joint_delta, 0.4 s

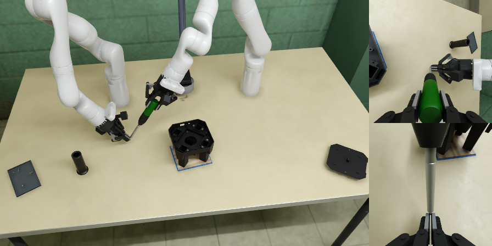R joints -31 37 -9 129 136 -38 -27, 358 -295 65, 0 55 -83, 100 0 0, 2. L joints 76 28 42 97 -56 52 -5, 359 -160 244, 1 -52 -86, -7 -85 51, 31. Camera 1292 -143 1121, -68 7 -73, 12 99 -1

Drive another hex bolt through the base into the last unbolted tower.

R499500499499500498501498 L442484414501535468718490
